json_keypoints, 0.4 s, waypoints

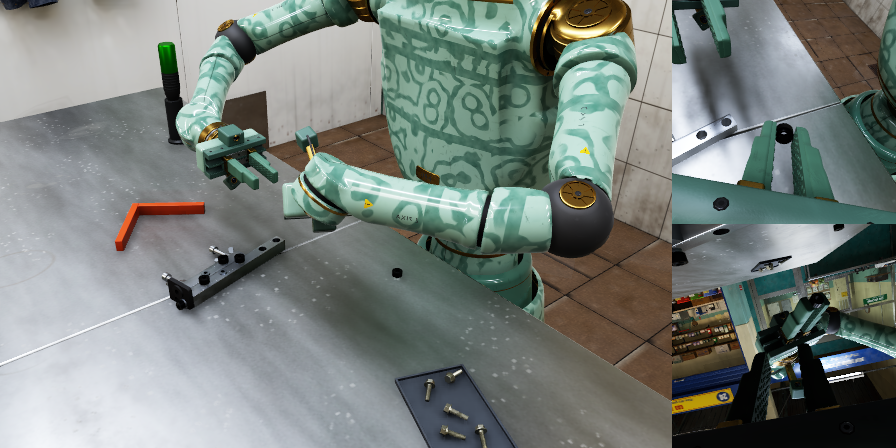R 467 -67 131, -1 100 -9, -100 0 1, 26. L 426 29 106, -43 -69 -58, -85 52 0, 16. Base. Camera 951 760 613, -52 -68 -51, -79 61 0
{"right": {"points": [467.8, -186.8, 142.3, 489.9, -67.2, 131.3, 444.4, -67.4, 131.7]}, "left": {"points": [476.7, 112.2, 175.7, 410.4, 38.4, 105.8, 440.8, 19.8, 105.7]}, "base": [0.0, 0.0, 0.000]}

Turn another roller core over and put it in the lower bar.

{"right": {"points": [466.9, -153.9, 129.6, 489.1, -33.8, 129.1, 443.5, -34.0, 129.5]}, "left": {"points": [476.1, 151.7, 152.2, 433.5, 43.4, 119.2, 463.2, 36.0, 119.1]}, "base": [0.1, 0.2, 0.000]}
